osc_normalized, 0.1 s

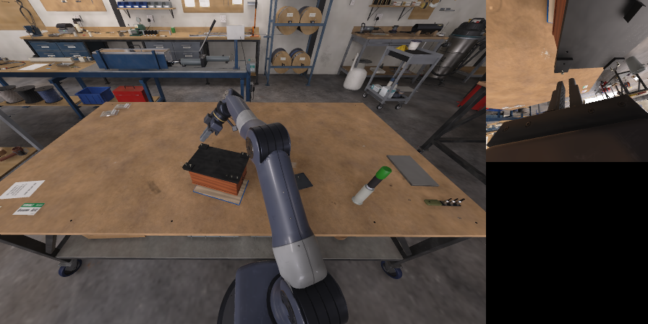R 633 340 237, -14 64 -75, -99 -17 4, 11. Base. Head 0 45. Camera 23 154 698, 70 0 -71, 0 -100 0

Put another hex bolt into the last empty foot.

[-0.074, 0.048, 0.058, -0.057, 0.020, -0.110, 0.80, 0.000, 0.000, 0.000, 0.000, 0.000]
